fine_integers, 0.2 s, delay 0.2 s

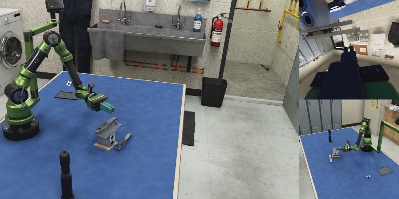R 446 66 151, 86 -49 -12, 49 87 -1, 6. Camera 770 -1210 832, -10 90 -42, 99 14 6
44581,6618,15102,4234,16516,-3979,577

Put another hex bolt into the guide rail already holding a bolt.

41416,15439,11301,4220,18693,-3758,7
